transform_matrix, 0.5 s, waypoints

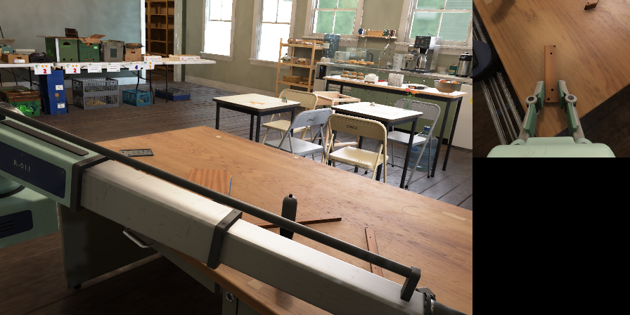R 499 -784 21, 35 61 -71, 87 -50 0, 24. Base. Camera -144 -962 578, 68 67 -31, 71 -70 6
matrix: 0.350 0.868 0.352 0.499 0.618 -0.496 0.610 -0.784 0.704 0.005 -0.710 0.021; gripper: 0.024
base: 0.000 0.000 0.000

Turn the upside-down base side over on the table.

matrix: 0.424 0.889 0.170 0.504 0.827 -0.457 0.328 -0.777 0.370 0.002 -0.929 0.070; gripper: 0.000
